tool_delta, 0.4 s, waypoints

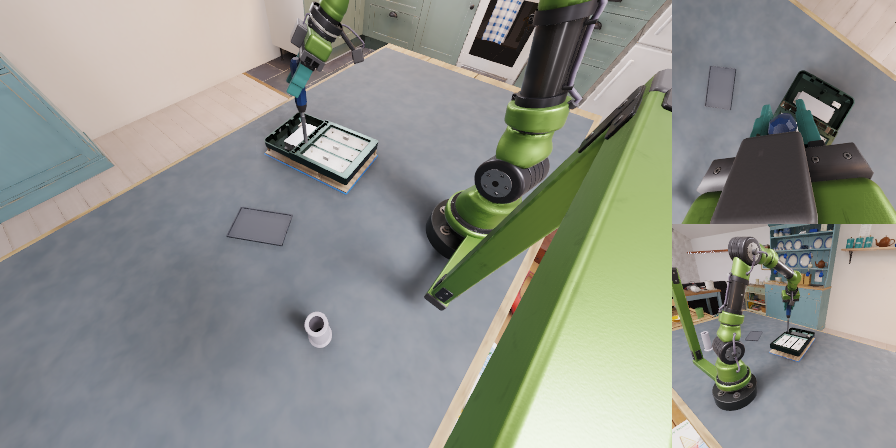R -98 290 577, -56 83 -3, -11 -4 99, 33. Camera 533, 0 84 55, 100 0 0

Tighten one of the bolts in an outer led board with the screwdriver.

R485491495501499499467
